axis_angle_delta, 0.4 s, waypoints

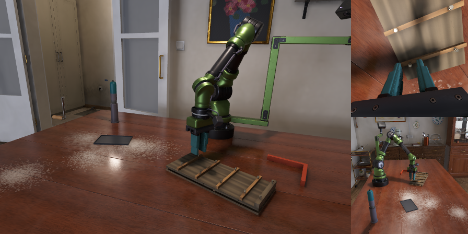R 336 -17 53, 0 -1 -100, 85 -52 0, 30. Camera 1030 119 371, -91 -30 -27, -32 95 3

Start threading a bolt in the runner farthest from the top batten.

position: 0.1 0.0 0.2; rotation: 0.00 0.00 1.00 27.4
